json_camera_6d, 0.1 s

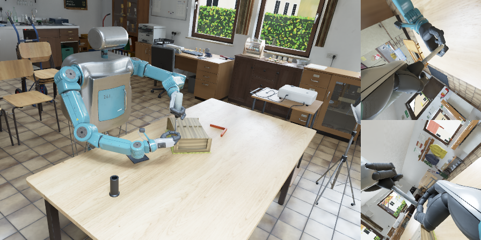R -22 64 1389, 49 -49 73, 87 25 -41, 0, tips 17 39 106, 19 52 108, 7 44 66. L 36 -23 1310, 79 53 -30, 59 -54 60, 0, tips 37 -65 102, 20 -34 73, 5 -34 72. Base. Camera 841, 10 -91 -40
{"right": {"position": [-0.022, 0.064, 1.389], "rotation": [-0.016, -0.836, -0.549, 0.874, 0.255, -0.414], "gripper": 0.000, "thumb": [0.017, 0.039, 0.106], "index": [0.019, 0.052, 0.108], "middle": [0.007, 0.044, 0.066]}, "left": {"position": [0.036, -0.023, 1.310], "rotation": [-0.157, 0.651, 0.742, 0.593, -0.539, 0.598], "gripper": 0.000, "thumb": [0.037, -0.065, 0.102], "index": [0.020, -0.034, 0.073], "middle": [0.005, -0.034, 0.072]}, "base": [0.000, 0.000, 0.000]}

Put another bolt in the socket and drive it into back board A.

{"right": {"position": [-0.022, 0.063, 1.389], "rotation": [-0.016, -0.836, -0.549, 0.874, 0.255, -0.414], "gripper": 0.000, "thumb": [0.018, 0.041, 0.105], "index": [0.020, 0.048, 0.106], "middle": [0.007, 0.045, 0.066]}, "left": {"position": [0.036, -0.023, 1.311], "rotation": [-0.169, 0.648, 0.742, 0.580, -0.543, 0.607], "gripper": 0.000, "thumb": [0.033, -0.070, 0.100], "index": [0.022, -0.044, 0.055], "middle": [0.006, -0.042, 0.054]}, "base": [0.000, 0.000, 0.000]}
